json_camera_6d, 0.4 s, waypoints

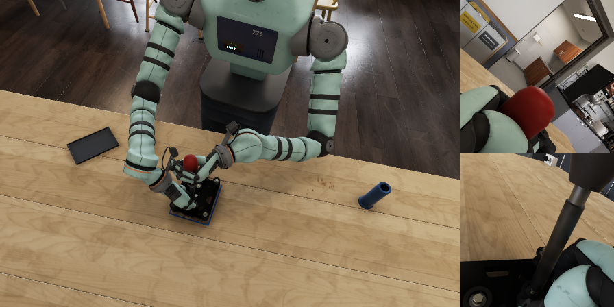R -112 141 795, 30 30 91, 56 72 -42, 4, tips 13 29 104, 13 52 105, 6 38 53. L -139 26 625, -98 -19 -8, 13 -88 45, 0, tips 13 -48 96, 16 -30 99, 4 -31 98. Base. Camera 1554, 7 -54 -84
{"right": {"position": [-0.112, 0.141, 0.795], "rotation": [0.777, -0.627, -0.048, 0.555, 0.720, -0.416], "gripper": 0.004, "thumb": [0.013, 0.029, 0.104], "index": [0.013, 0.052, 0.105], "middle": [0.006, 0.038, 0.053]}, "left": {"position": [-0.139, 0.026, 0.625], "rotation": [0.157, -0.431, -0.889, 0.132, -0.883, 0.451], "gripper": 0.000, "thumb": [0.013, -0.048, 0.096], "index": [0.016, -0.030, 0.099], "middle": [0.004, -0.031, 0.098]}, "base": [0.000, 0.000, 0.000]}

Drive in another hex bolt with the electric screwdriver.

{"right": {"position": [-0.111, 0.141, 0.795], "rotation": [0.776, -0.629, -0.049, 0.557, 0.720, -0.415], "gripper": 0.000, "thumb": [0.013, 0.038, 0.101], "index": [0.014, 0.044, 0.103], "middle": [0.006, 0.038, 0.053]}, "left": {"position": [-0.139, 0.028, 0.628], "rotation": [0.159, -0.428, -0.890, 0.133, -0.883, 0.449], "gripper": 0.000, "thumb": [0.021, -0.065, 0.085], "index": [0.014, -0.016, 0.089], "middle": [0.004, -0.031, 0.097]}, "base": [0.000, 0.000, 0.000]}
